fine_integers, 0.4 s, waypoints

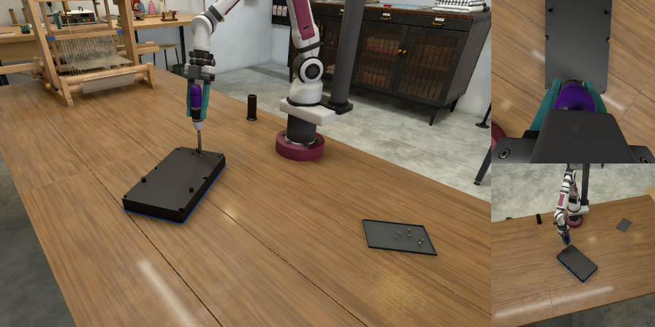R 335 -133 184, 28 15 -95, 46 -89 -1, 34. Camera 803 615 538, -57 -64 -52, -75 66 1
33527,-13280,18404,-29339,-7208,-4746,3439

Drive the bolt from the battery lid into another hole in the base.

33405,-13148,18322,-27949,-10653,-4490,2450
